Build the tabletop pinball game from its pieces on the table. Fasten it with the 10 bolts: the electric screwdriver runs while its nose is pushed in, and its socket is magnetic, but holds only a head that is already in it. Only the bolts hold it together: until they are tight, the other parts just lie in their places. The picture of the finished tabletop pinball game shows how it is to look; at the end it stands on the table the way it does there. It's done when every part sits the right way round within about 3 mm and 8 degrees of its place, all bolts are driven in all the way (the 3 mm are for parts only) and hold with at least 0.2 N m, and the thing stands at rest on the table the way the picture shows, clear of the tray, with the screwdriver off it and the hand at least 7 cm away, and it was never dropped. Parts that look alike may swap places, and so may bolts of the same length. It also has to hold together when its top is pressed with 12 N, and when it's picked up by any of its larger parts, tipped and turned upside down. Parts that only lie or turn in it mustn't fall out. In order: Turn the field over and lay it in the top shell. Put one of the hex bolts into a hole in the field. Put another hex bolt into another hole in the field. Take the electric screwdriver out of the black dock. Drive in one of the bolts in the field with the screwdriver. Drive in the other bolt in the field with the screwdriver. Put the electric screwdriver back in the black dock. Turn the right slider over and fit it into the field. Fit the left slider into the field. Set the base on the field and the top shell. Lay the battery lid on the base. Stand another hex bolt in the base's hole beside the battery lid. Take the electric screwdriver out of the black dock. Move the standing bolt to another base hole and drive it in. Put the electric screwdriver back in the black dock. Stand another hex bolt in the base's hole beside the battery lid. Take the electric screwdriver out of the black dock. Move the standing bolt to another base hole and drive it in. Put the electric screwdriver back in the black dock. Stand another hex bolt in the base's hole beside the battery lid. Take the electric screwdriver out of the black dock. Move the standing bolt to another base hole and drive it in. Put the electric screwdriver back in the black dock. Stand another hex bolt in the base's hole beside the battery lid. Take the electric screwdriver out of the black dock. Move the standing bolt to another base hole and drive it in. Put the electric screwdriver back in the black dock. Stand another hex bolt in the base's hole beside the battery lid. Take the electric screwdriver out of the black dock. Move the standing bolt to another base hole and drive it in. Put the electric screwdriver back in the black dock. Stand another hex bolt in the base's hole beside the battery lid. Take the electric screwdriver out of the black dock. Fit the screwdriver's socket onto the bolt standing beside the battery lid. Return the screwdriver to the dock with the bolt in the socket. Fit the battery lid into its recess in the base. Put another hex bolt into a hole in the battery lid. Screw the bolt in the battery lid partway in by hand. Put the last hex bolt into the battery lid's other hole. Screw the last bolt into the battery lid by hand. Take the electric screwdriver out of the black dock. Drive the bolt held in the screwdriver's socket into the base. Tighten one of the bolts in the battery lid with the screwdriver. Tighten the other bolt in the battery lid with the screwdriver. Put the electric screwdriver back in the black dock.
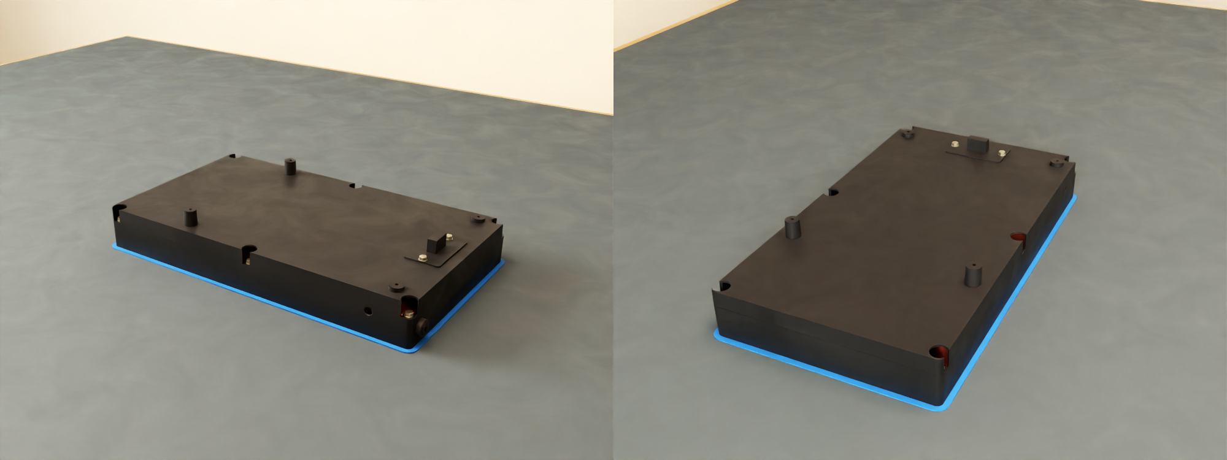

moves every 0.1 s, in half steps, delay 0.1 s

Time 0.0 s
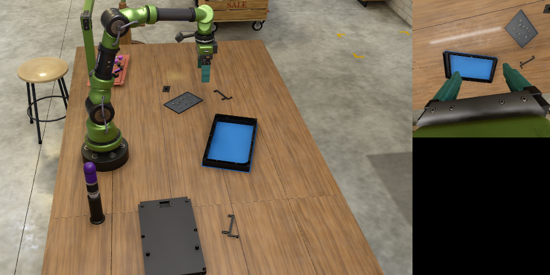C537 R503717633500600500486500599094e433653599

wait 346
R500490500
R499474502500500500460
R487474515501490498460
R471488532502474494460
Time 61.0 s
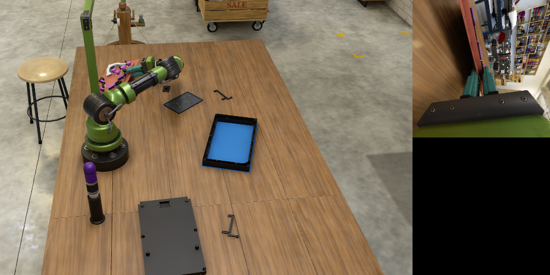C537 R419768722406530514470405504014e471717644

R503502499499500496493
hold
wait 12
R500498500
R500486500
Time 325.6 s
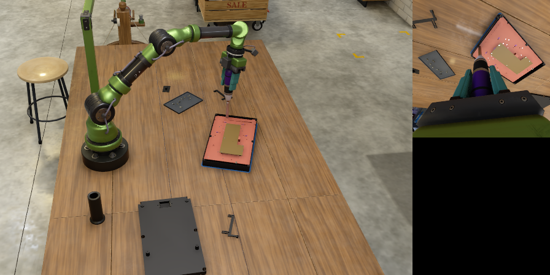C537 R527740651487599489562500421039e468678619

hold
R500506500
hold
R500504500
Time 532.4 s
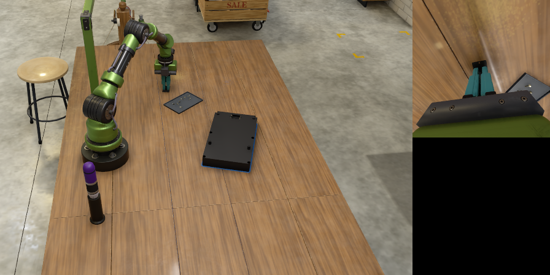C537 R462781712500600500600500495008e442683648

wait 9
R500492500
R500478500
R506464494500504500500
R518456478500510500500
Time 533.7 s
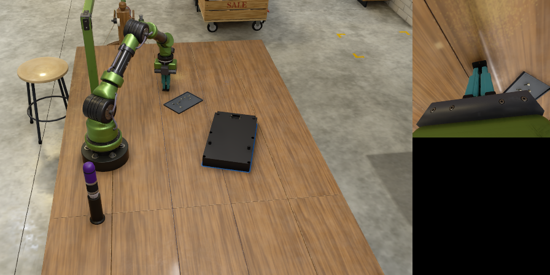C537 R462779712500600500600500495007e442682648

R531456457500520500500
R543462438500528500500
R549468426500534500500
R552474418498538499500
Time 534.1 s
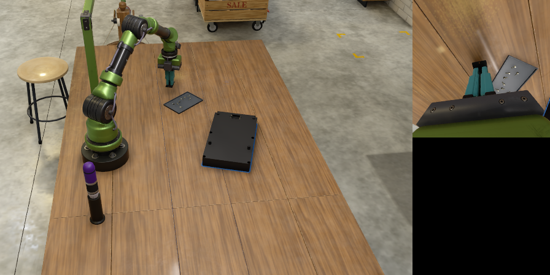C537 R469770703500600501598500481007e442674640

R551478414497540501500
R551482409499542502500
R549488409500544500500
R546494410498544499500
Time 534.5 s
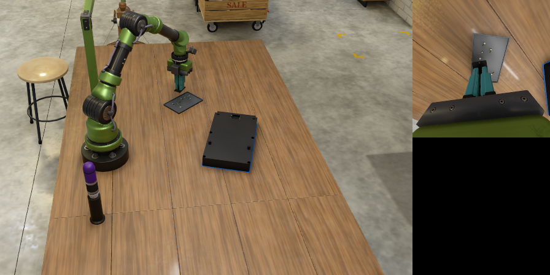C537 R480765684500600501588501452007e443666630

R546500410498546499500
R545504407500546500500e509484461
R544502405500548500500
R544500405498550499500e499490479
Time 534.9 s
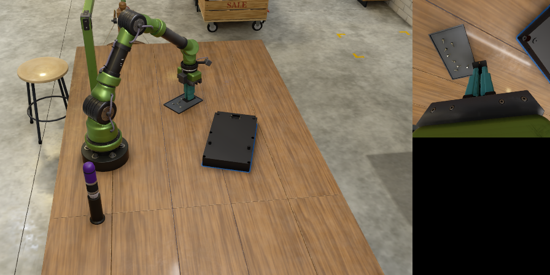C537 R490765664500600501566501425007e443662621

R543500407498550499500e493494496
R544498409500550500500e494500504
R546496410500552500500e499504510
R544498411500550500500e505508516
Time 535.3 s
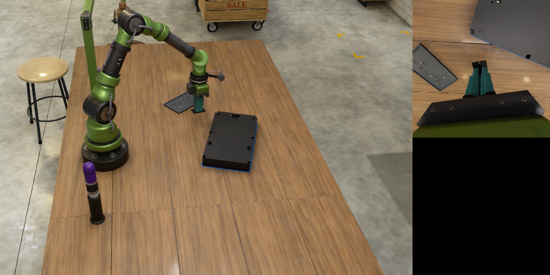C537 R500765644500600501533501405007e443661618

R541498419500546500500e510514520
R537496430498542499500e514516521
R531500443498536499500e516518522
R525506456500528500500e517518520
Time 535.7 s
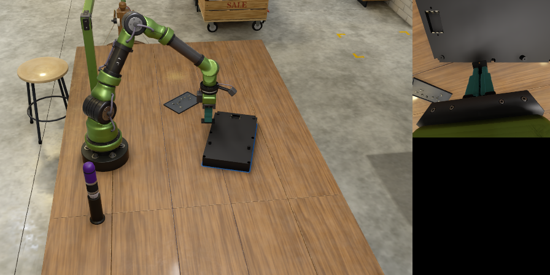C537 R510764626500600501497501400007e445663622

R516510470500516500500
R507516485498506499500e511516518
R503516499498502499500
R499508502
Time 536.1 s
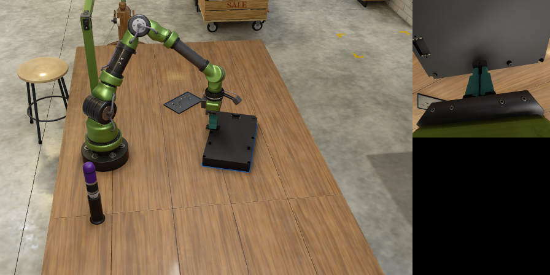C537 R513766619500600500483500401007e448667626

hold
R500500500
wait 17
R507504498
R514510496502500501500
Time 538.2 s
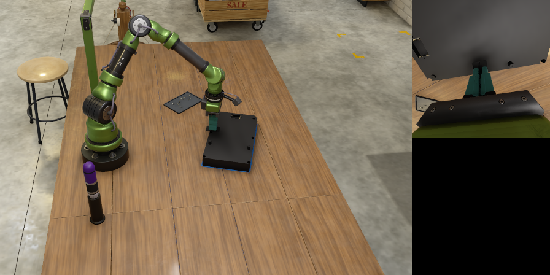C537 R513767619501600500483500401007e448668627

R518512495
R518512495
R513512498
R504512499
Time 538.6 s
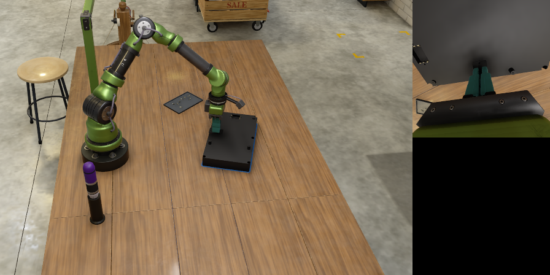C537 R517769618500600501483501401007e452670627

R500510500
R497506501
R499504502
hold
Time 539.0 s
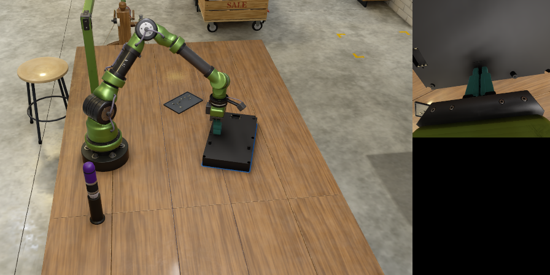C537 R517771618500600501483501401007e453671628

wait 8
R498500499
R498500499500500500510
R500500500
hold
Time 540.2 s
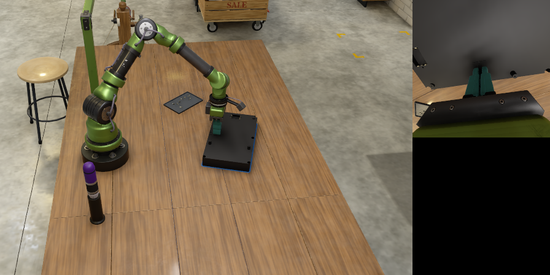C537 R517771618500600501483501401007e453671628

hold
hold
hold
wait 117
R500488500
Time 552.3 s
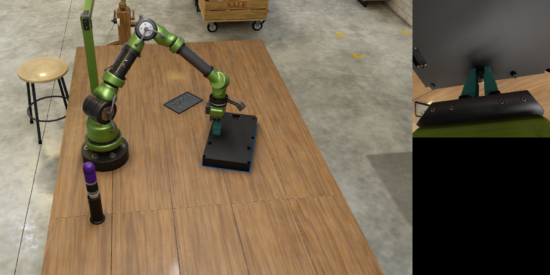C537 R517771618500600501483501402017e453671628

R499472502500498500494
R495468509500486500500
R490472518499470502500
R485480527499454502504
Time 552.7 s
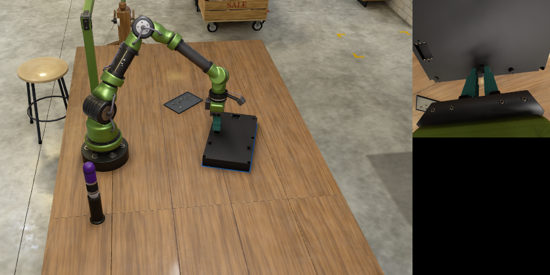C537 R517766620500600501490501400017e451669627

R481488532500446500500
R481494534500442500500
R480494536500440500500
R480496536500440500500
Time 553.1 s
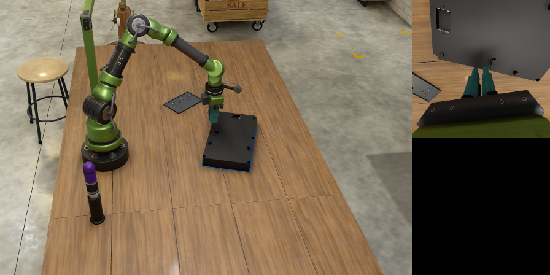C537 R513763627500600500531500405011e447666625

R480496536500442500500
R480498536500442500500
R481498534502442501500
R481498534500442500500
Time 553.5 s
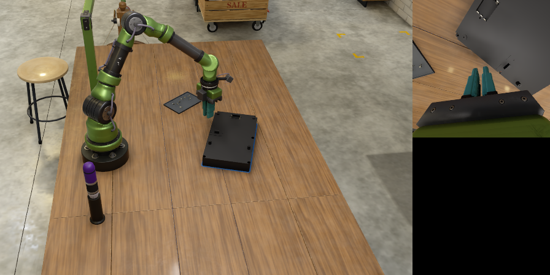C537 R508763634500600500570500429011e444663623

R481498534500442500500
R479500533500442500500
R479500531500442500500
R481500534500440500500
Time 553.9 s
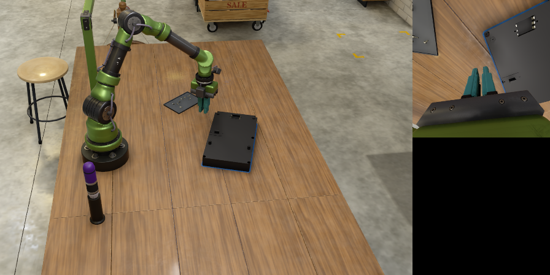C537 R504763641500600500594500466011e442662622

R481500534500440500500
R481500534499442502500
R481500534499442502500
R481502534502442501500
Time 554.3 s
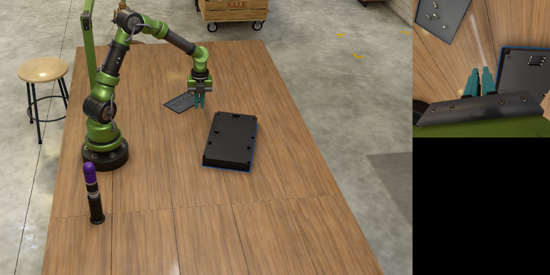C537 R499762649500600499599500511011e441661621

R480502536502442501500
R478502535500442500500
R479502533500442500500
R479502533500440500500
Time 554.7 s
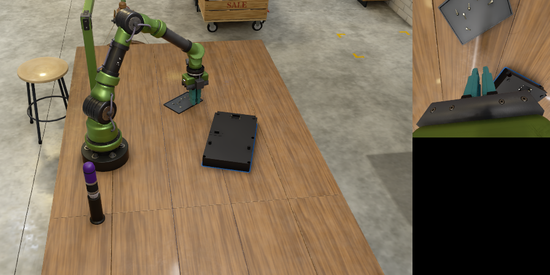C537 R495763656500600500585500553011e441661621

R479504533500440500500
R478506535500442500500
R480510536500442500500
R480514536500442500500
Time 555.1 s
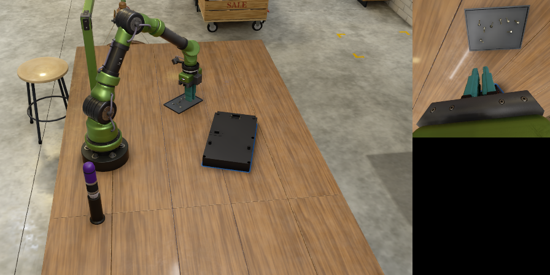C537 R490764664500600499553500585011e441662622

R481516532500442500500
R484518530500448500500
R485518527502454501500
R489524522502464501500
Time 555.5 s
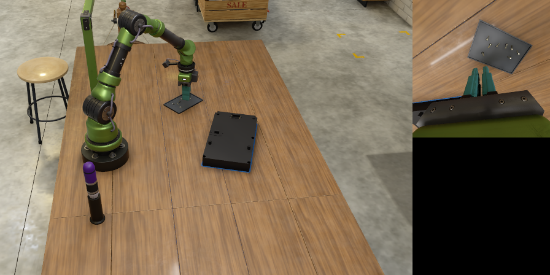C537 R486768671501600499513500599011e443664625

R493532515500476500500
R495530509500486500500
R497526503
R498516499
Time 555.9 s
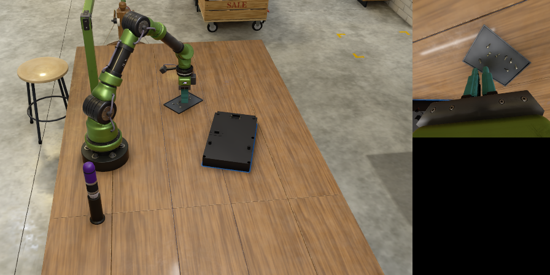C537 R485774674500600500496500600011e445667628

hold
hold
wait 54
R496502501
R483506501500502500500
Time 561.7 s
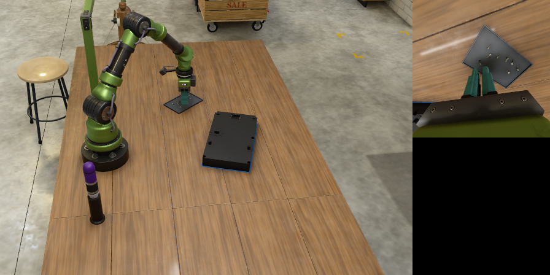C537 R484775674500600500497500600011e446667628

R473512500
R466518500500504500500
R468520500
R483520501
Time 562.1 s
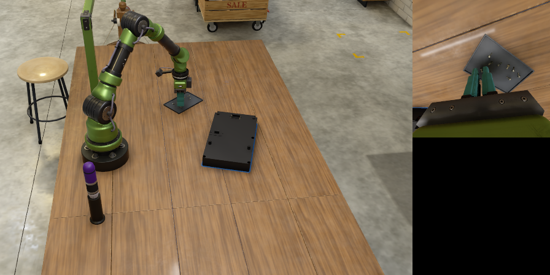C537 R479778674500600500499500600011e444667629

R497518501
R503512499499502502500
R504506499
R502504501500500500500
